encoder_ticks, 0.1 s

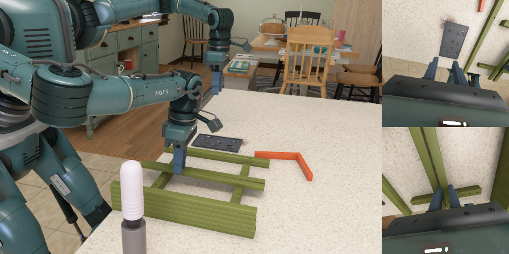R joints 76 13 -92 84 80 -84 70, 446 2 49, -5 1 -100, 3 -100 -1, 17. L joints 111 58 -115 102 99 -81 42, 459 306 171, 0 0 -100, 2 -100 0, 34. Torso joints 352. Base. Camera 698 -715 452, -28 89 -36, 95 31 2
2916,2191,1002,3002,2962,1087,2845,17,3307,2709,742,3203,3177,1125,2521,34,352,0,0,2048

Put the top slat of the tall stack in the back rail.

2915,2184,1003,2989,2966,1083,2842,0,3307,2708,742,3202,3177,1125,2521,34,352,0,0,2048
